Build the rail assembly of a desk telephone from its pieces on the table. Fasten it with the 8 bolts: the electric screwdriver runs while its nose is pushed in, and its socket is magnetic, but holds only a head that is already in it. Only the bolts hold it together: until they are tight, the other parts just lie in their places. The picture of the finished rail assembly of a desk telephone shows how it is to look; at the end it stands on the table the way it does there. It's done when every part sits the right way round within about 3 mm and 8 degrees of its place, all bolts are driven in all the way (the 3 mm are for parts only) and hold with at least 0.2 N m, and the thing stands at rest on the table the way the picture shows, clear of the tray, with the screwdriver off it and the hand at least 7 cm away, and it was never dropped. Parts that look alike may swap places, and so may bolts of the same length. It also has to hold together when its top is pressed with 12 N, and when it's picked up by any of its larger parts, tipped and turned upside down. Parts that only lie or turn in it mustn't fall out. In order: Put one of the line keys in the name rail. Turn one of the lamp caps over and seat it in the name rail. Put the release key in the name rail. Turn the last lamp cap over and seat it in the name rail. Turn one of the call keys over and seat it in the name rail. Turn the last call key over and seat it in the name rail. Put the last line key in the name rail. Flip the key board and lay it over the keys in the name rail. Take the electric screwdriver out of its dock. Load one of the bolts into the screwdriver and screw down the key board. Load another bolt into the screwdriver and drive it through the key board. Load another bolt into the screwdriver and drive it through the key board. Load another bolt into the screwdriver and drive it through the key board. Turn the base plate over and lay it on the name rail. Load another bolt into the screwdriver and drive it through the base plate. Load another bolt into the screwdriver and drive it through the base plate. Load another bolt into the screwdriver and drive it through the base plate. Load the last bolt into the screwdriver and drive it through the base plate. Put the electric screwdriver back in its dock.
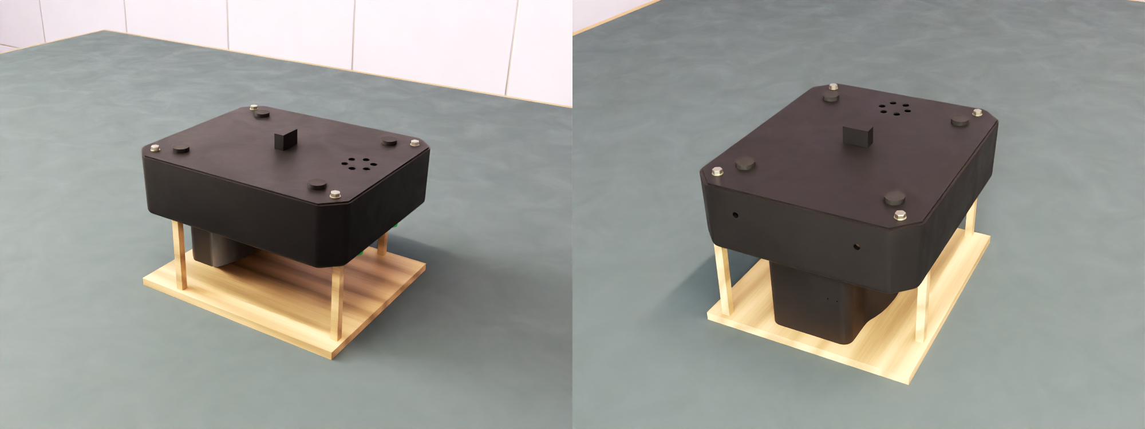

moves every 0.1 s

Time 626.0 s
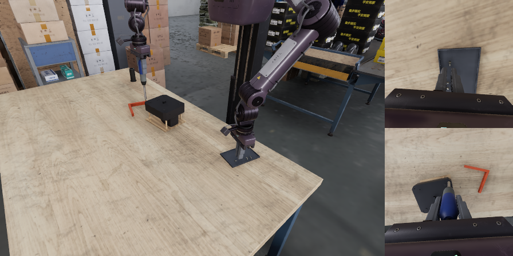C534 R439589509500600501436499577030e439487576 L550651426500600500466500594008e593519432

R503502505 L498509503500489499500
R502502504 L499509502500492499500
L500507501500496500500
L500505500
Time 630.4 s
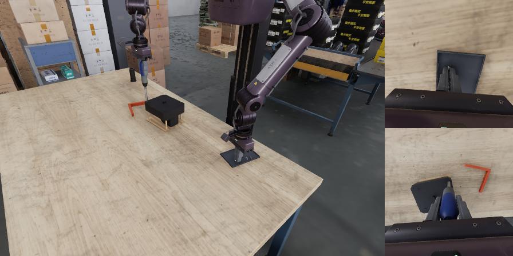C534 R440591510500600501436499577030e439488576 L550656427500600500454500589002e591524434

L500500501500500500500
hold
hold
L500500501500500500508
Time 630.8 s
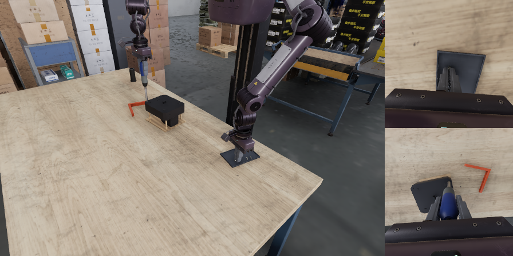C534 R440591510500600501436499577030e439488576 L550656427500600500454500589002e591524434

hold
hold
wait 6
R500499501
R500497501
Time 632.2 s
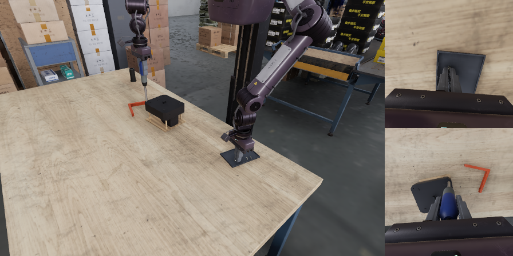C534 R440591510500600501436499577030e439488576 L550656427500600500454500589002e591524434

R501500501
R501500501
R501501501
hold
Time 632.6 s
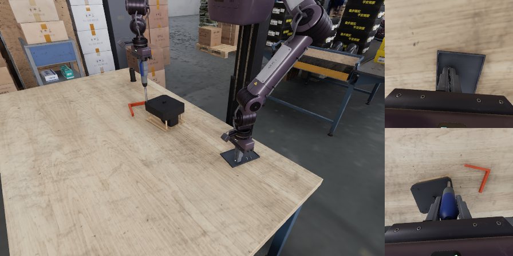C534 R440592510500600501436499577030e439488575 L550656427500600500454500589002e591524434

hold
R500499501
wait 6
R501499501
R501500501
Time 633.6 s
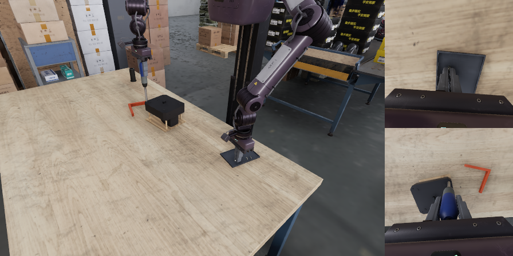C534 R440592510500600501436499577030e439489575 L550656427500600500454500589002e591524434

hold
R500500501
R499500501
R500500501
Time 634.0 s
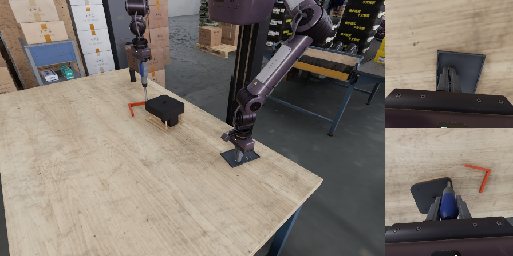C534 R440592510500600501436499577030e439489575 L550656427500600500454500589002e591524434

R501500500
R502500501
R502500502
R502500503
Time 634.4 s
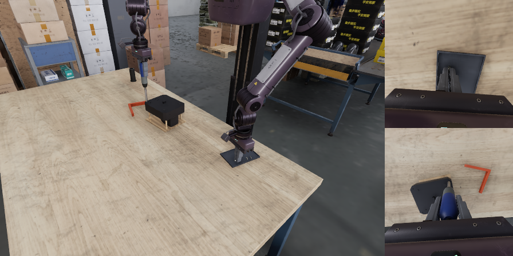C534 R440592510499600501436499577030e439489575 L550656427500600500454500589002e591524434

hold
R500500503
R499500503
hold
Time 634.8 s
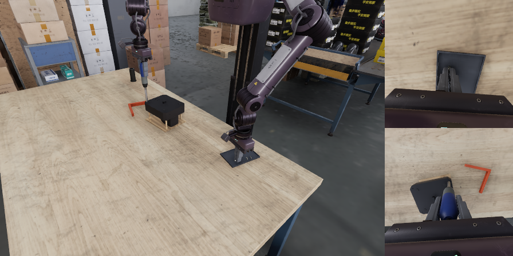C534 R440592510500600501436499577030e439489576 L550656427500600500454500589002e591524434

R499499501
R499500500
hold
R500500500
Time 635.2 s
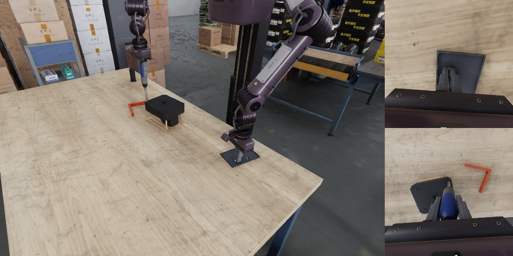C534 R440592510500600501436499577030e439489575 L550656427500600500454500589002e591524434

hold
hold
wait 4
R501500501
hold
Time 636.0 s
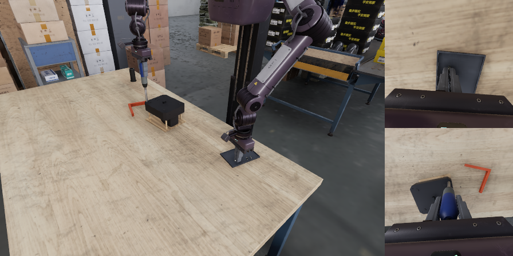C534 R440592510500600502436499577030e439489575 L550656427500600500454500589002e591524434

R502500502
R502500502
R502500502
hold
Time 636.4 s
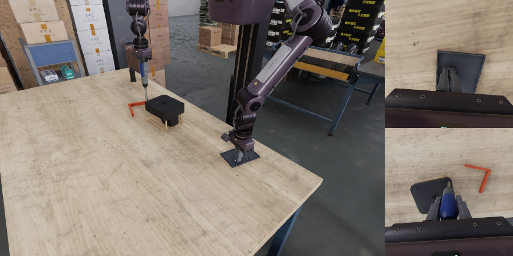C534 R441592510499600501436499577030e439489576 L550656427500600500454500589002e591524434

hold
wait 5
L500497501
R500501501 L501493501
R500502501 L499487504501502501500
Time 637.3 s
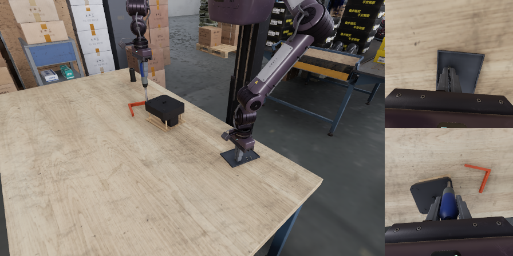C534 R440593510499600501436499577030e439489576 L550654427500600500455500589002e591523433

R500503501 L497483508502504502500
R501504501 L492481516504507505500
R500505502 L487481524506511509500
R500505502 L480483535508516514500
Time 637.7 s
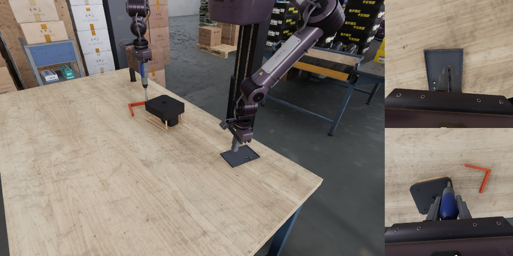C534 R440593510499600501436498577030e439490575 L545646435490599508468489594002e597518432

R500505502 L474484544510520518500
R500505502e501500496 L471485548510522521500
R500505502 L471485549509522523500
L472485549508521525500
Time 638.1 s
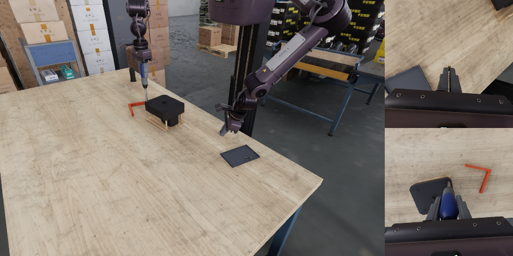C534 R440594510499600501436499577030e439489575 L532640456465589529507471596002e601517432

R500506502 L472485549506520526500e498506503
L472485549504519527500
L472484549503518528500
L473484547503516528500
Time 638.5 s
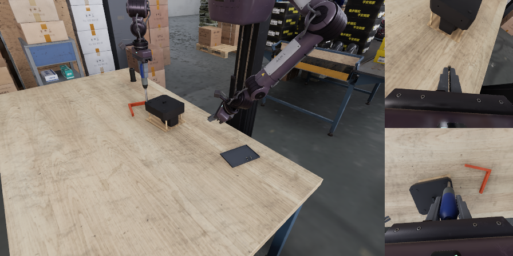C534 R440594510499600501436498577030e439489574 L520633477443567547545477586002e600521434

L474485545502514527500
L477487540500511524500
L481488534500508521500
L488491524500506515500
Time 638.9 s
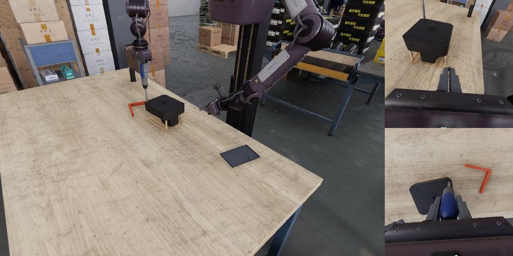C534 R440594510500600501436499577030e439489574 L510628493432545558563496577002e596530438

R501505502 L494496514500503509500
L498498507500501504500
hold
hold
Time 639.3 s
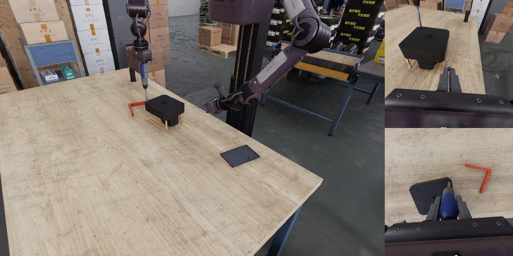C534 R440594510499600501436498577030e439489574 L509627496430541559565500576002e595532439

hold
hold
hold
hold
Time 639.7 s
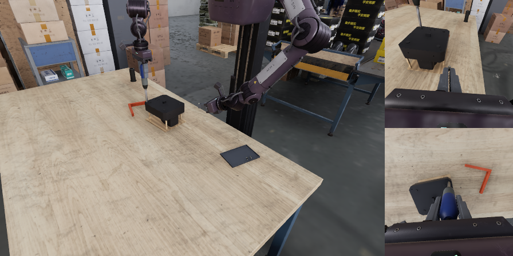C534 R440594510499600501436499577030e439489574 L509627495431541559565500576002e595532439

hold
hold
hold
hold
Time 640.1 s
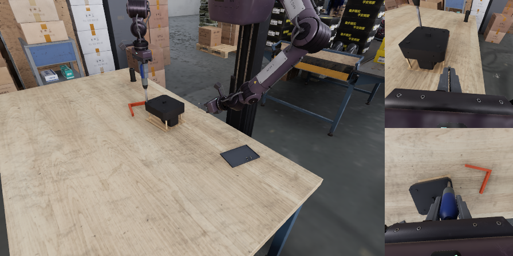C534 R440594510499600501436499577030e439489574 L509627495431541559565500576002e595532439

hold
hold
hold
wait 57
R500502502
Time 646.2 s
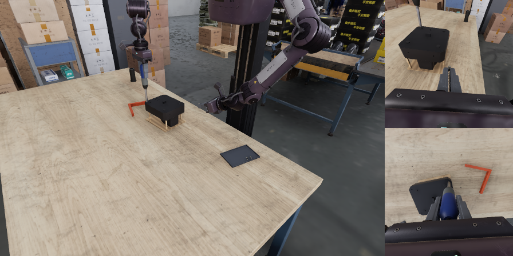C534 R440594510499600501436499577030e439489574 L509627495431541559565500576002e595532439

R500499502
R501498503498500500500
R502499506496500501500
R502499510494500501500
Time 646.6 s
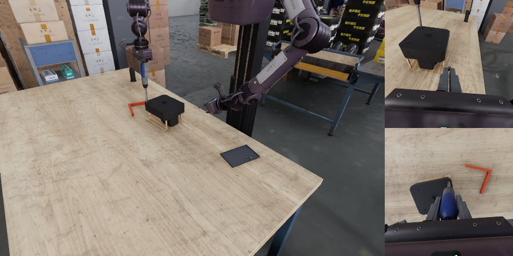C534 R441593511499600498436500577030e439488578 L509627495431541559565499576002e595532439

R502499513491500501500
R503500515489500502500
R503500515489500502500
R502501515489500502500
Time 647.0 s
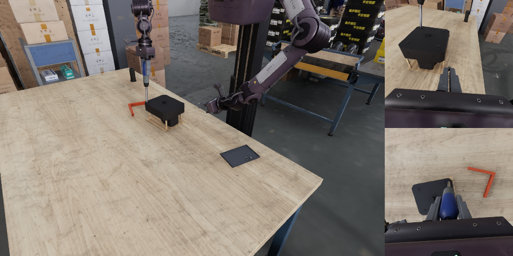C534 R442594517496598482436511576030e438490595 L509627496431541559565499576002e595532439

R502501514489500502500
R503501513491500502500
R502500511492500502500
R502499509494501501500
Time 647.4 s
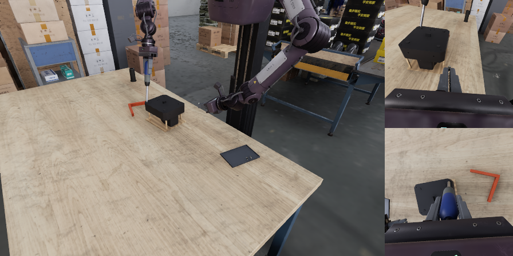C534 R442595522493594466435522573030e441493611 L509627496431541559565499576002e595532439

R502497506497501501500
R501493502501500501500
R500488497504500500500
R499482492508500498500
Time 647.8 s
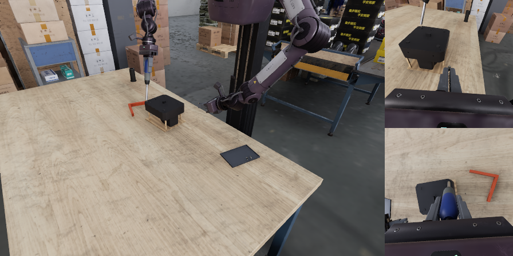C534 R442593523493594467436521573030e442492612 L509627496431541559565500576002e595532439

R499477487512500497500
R507476484512497499500e491483457
R523482485508493501500
R536488487505489501500
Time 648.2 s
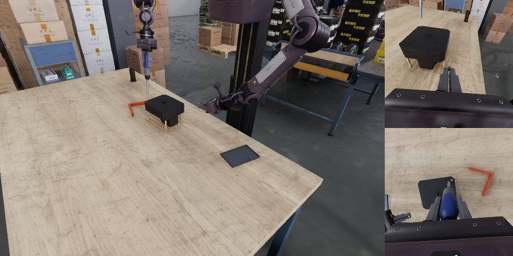C534 R446584516496598482432511573030e439486597 L509627495431541559565499576002e594531439

R544492488504486501500e499493465
R546493486504485502500
R548494484504485502500
R548494482504485501500
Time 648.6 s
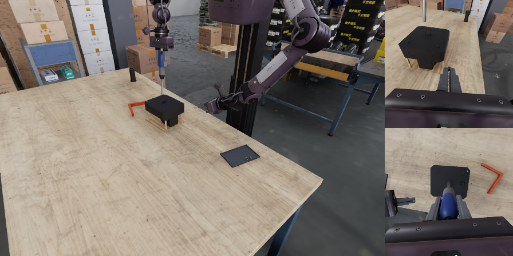C534 R466581510496599487417504556030e439483580 L509627496431541559565500576002e595532439

R547495483505484500500e510495452
R548494483504484500500
R550494483504484500500
R550494484504483500500
